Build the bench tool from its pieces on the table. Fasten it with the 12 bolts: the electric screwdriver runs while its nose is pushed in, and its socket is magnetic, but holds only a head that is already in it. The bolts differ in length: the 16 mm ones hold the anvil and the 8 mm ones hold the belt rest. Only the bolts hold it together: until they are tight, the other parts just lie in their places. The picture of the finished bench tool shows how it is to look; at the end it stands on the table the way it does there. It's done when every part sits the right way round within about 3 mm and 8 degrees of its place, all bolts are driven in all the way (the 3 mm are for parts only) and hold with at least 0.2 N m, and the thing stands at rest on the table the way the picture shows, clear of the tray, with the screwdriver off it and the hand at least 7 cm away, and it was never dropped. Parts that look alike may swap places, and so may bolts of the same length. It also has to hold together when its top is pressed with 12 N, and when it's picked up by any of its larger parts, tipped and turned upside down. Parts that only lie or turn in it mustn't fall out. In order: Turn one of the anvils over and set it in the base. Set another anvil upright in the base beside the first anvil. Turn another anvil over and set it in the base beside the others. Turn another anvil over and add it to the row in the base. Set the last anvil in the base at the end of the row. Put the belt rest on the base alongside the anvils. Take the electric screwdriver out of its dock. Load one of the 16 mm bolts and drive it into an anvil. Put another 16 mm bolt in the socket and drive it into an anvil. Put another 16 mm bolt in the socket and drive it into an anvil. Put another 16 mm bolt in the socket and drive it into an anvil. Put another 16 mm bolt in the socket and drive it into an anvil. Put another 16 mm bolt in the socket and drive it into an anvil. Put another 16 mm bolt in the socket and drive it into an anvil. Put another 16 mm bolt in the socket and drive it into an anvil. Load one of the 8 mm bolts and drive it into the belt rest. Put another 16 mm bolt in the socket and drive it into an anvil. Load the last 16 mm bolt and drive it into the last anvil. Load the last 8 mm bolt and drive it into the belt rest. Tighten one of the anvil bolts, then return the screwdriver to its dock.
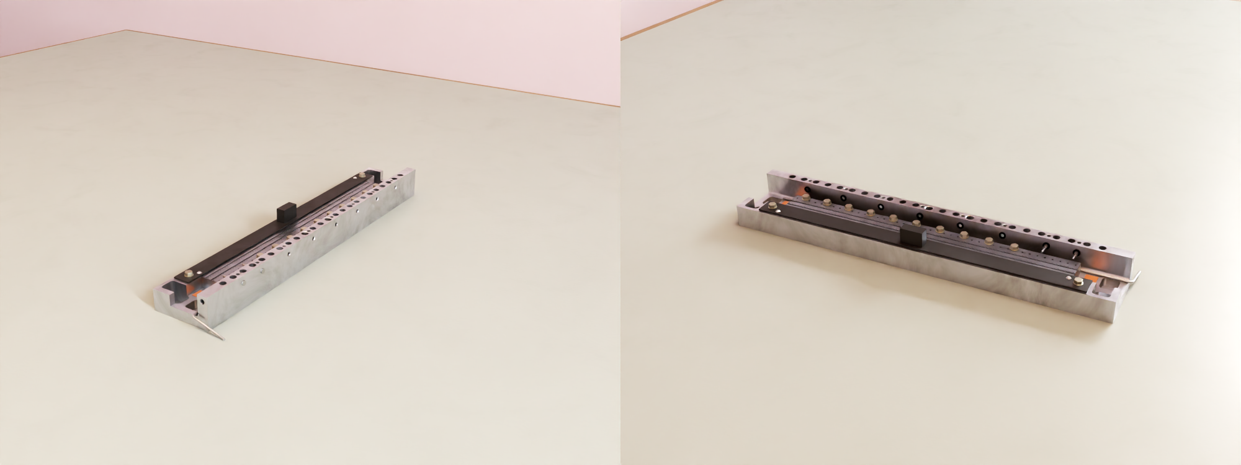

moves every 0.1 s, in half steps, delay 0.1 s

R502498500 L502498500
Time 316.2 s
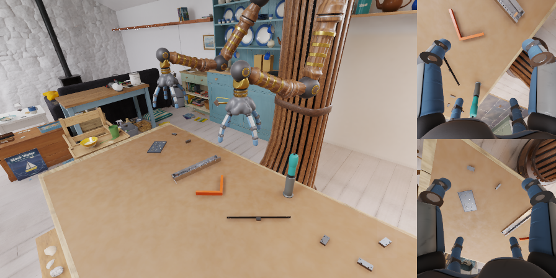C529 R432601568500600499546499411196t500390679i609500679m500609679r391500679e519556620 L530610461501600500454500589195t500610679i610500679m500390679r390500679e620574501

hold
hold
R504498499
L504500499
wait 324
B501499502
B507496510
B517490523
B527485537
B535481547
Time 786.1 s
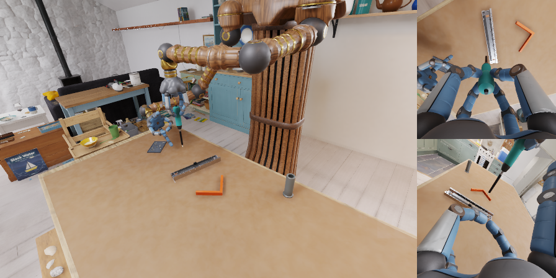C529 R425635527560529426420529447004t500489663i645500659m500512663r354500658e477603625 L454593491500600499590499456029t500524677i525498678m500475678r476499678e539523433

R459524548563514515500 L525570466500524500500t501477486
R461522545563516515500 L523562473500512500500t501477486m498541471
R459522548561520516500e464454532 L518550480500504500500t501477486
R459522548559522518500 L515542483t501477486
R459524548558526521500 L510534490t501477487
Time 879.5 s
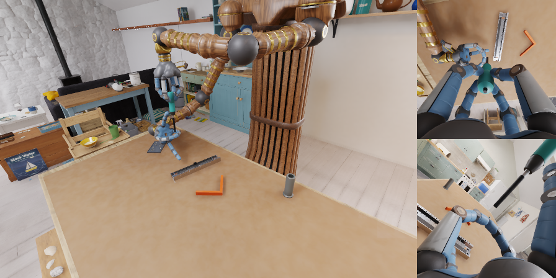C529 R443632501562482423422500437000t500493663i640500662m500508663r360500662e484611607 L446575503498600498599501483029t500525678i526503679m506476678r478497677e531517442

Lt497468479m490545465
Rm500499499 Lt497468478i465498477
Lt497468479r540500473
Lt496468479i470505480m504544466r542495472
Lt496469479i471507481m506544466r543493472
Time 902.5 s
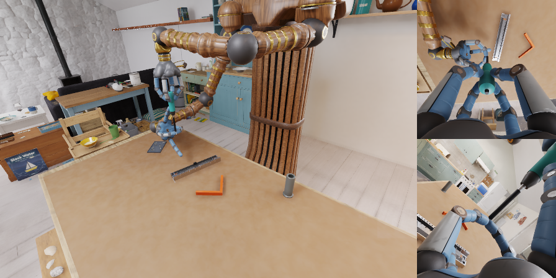C529 R446625501562481424422497438000t500493663i640500662m500508663r360500662e490614608 L446574503498600497600501490029t500525678i524501678m500476678r474500678e530516443

Lt496468479
Lt496468478
R504496501 Lt496468479
Lt496468479r542503470
R504498501 Lt496468478i465501476
R504502499 L504500499t496468478
R504506499 Lt496468478
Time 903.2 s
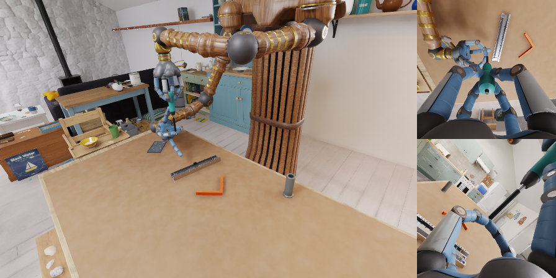C529 R446625501562481424422497438000t500493663i640500662m500508663r360500662e490614608 L446574503498600497600501490029t500525678i524501678m500476678r474500678e530516443

R504506499 Lt496468479
R504506499 Lt496468479
Lt496468479
Lt496468479
Lt496468479
Lt496468479
Lt496468479
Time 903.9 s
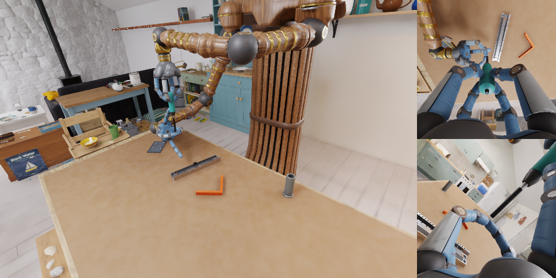C529 R446627500562481424422497438000t500493663i640500662m500508663r360500662e489614608 L446575503498600497600501490029t500525678i524500678m499476678r474501678e531516443

Lt496468479
R504502501 Lt496468479
R502508500 Lt496468479
R496512501 Lt496468479
R490514502 Lt496468479
R486512503 Lt496468479
R486508501 Lt496468479
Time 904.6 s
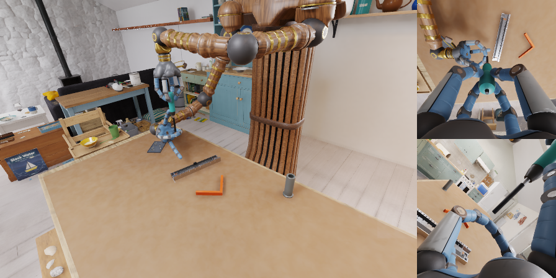C529 R445629501562481424422497437000t500493663i640500662m500508663r360500662e487613607 L446575503498600497600501490029t500525678i524500678m499476678r474501678e531516443

Lt496468479
Lt496468479
R504498501 Lt496468479
Lt496468479
Lt496468479
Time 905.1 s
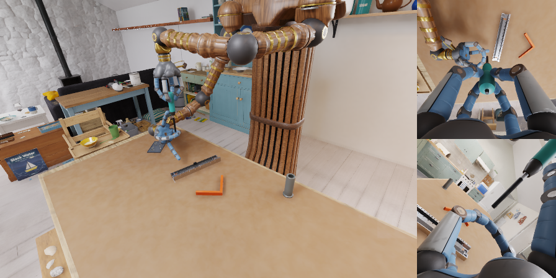C529 R443631501562481424422497437000t500493663i640500662m500508663r360500662e484612607 L446575503498600497600501490029t500525678i524500678m499476678r474501678e531516443

Lt496468479
R504498499 Lt496468479i464502476
R504498499 Lt496468479
Lt496468478
Lt496468479
Lt496468479
Lt496468479
Lt496468479
Lt496468479
Lt496468479
Lt496468479
Lt496468479
Lt496468479
Lt496468479
Lt496468479
Lt496468479
Lt496468479r542502471
Lt496468479
Lt496468479
Lt496468479r542502470
Lt496468479
Lt496468479
Lt496468479m501542469
Lt496468479
Lt496468479
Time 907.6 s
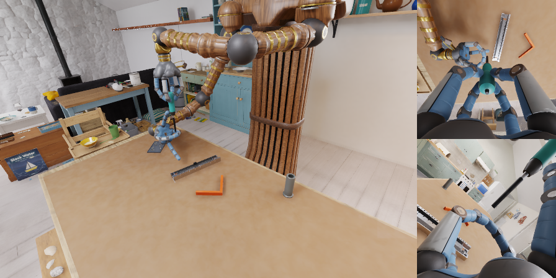C529 R443631501562481424422497438000t500493663i640500662m500508663r360500662e484612607 L446575503498600497600501490029t500525678i523500678m499476678r474501678e531516443

Lt496468479
Lt496468479
Lt496468479
Lt496468479
L504482501t496468479
L506464501t496468479
L504446501t496468479
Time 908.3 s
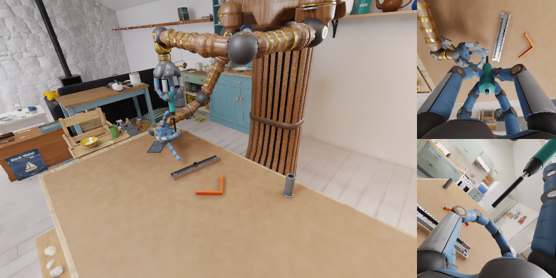C529 R443631501562481424422497438000t500493663i640500662m500508663r360500662e484612607 L446574503498600497600501490029t500525678i523500678m499476678r474501678e530516443

L502436502t496468479e495466507
Re488492501 L502438502t496468479
L504444499t496468478
L504458499t496468479m502542469e497478507
L502464500t496468479
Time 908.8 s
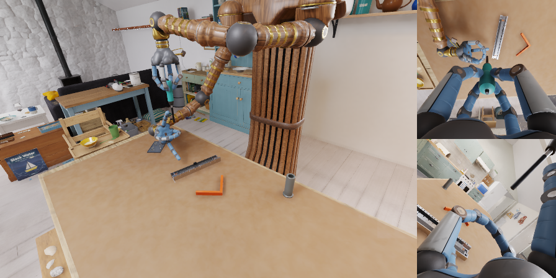C529 R443631501562481424422497438000t500493663i640500662m500508663r360500662e484612607 L446559503498600497600502490029t500525678i523500678m499476678r474501678e530508444

L504478499t496468478i464502475
Lt496468478
Lt496468478
Lt496468479
Lt496468479
Lt496468479
Lt496468478i464503475
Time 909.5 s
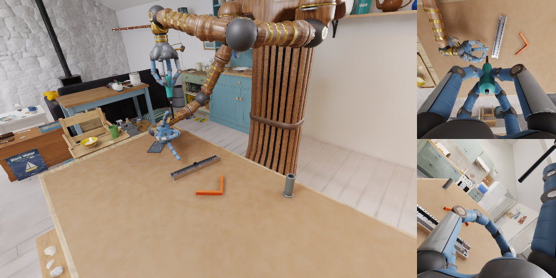C529 R443631501562481424422497438000t500493663i640500662m500508663r360500662e484612607 L446555503498600497600501490029t500525678i523500678m499476678r474501678e530505444

Lt496468478
Lt496468478
Lt496468478
Lt496468478r542501470
Lt496468478
Lt495468478
L504498501t495468479
L504512499t495468479
L504528499t495468479
L502540498t495468479
L502546500t495468479m503542469e500526498
Re491492494 L504548501t495468479
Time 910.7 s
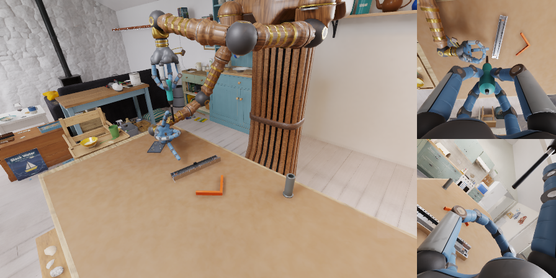C529 R443631501562481424422497438000t500493663i640500662m500508663r360500662e484612607 L445560503498600497600501490029t500525678i523500678m499476678r474501678e530509444

L506546501t495468479e502524498
L508540500t495468479
L506524499t495468479r543501469
L504518499t495468479
L504510499t496468479
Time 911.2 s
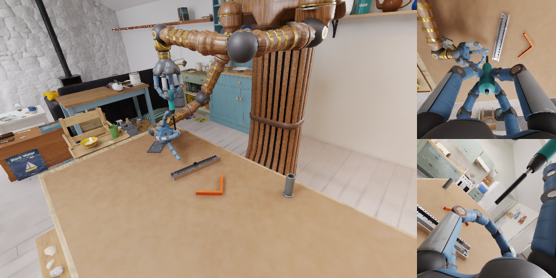C529 R443631501562481424422497438000t500493663i640500662m500508663r360500662e484612607 L446573503498600497600501490029t500525678i524500678m500476678r474500678e531515443

L504504501t496468479
Lt496468479m501542469r543502469
Lt496468479
Lt496468479
Lt496468479r542502470
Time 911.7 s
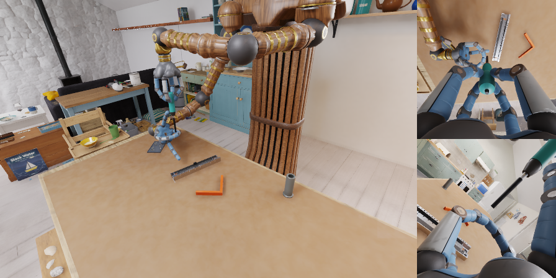C529 R443631501562481424422497438000t500493663i640500662m500508663r360500662e484612607 L446575503498600497600501490029t500525678i524501678m500476678r474500678e531516443

Lt496468479
Lt496468479
Lt496468479r543502469
Lt496468479
Lt496468479r542502470
Lt496468479
Lt496468479
Lt496468479
Lt496468479
Lt496468479
Lt496468479
Lt496468479
Lt496468479
Lt496468479
Lt496468479
Lt496468479i464502475
Lt496468479
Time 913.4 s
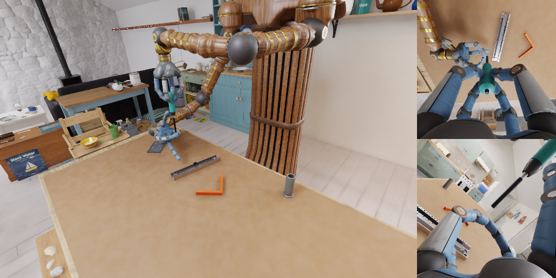C529 R443631501562481424422497438000t500493663i640500662m500508663r360500662e484612607 L446575503498600497600501490029t500525678i523500678m499476678r474501678e531516443

Lt496468479
Lt496468479
Lt496468479
Lt496468479
Lt496468479
Lt496468479
Lt496468479
Lt496468479
Lt496468479
Lt496468479
Lt496468479
L504496499500502500500t496468479
L503496497500516500500t496468479
L505496497500530500500t496468479
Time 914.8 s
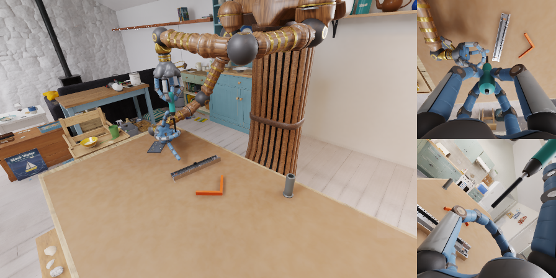C529 R443631501562481424422497438000t500493663i640500662m500508663r360500662e484612607 L446575503498600497599501490029t500525678i523500678m499476678r474501678e531516443

L505496497500536500500t496468479e503496495
Re491494496 L505496495500536500500t496468479
L505494495500536500500t496468479
L505492495500534502500t496468479i463503475r542501470
L505500497500520500500t496468479
